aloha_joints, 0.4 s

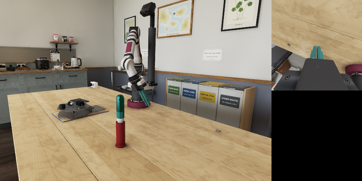R joints -44 33 104 15 65 -5, 195 336 125, -39 24 -89, 10 -95 -30, 2. Camera 809 1027 377, -60 -78 -19, -80 61 1
[-0.767, 0.579, 1.811, 0.260, 1.126, -0.083, 0.03]

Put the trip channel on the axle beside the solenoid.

[-1.062, 0.658, 1.643, 0.171, 1.033, 0.026, 0.08]
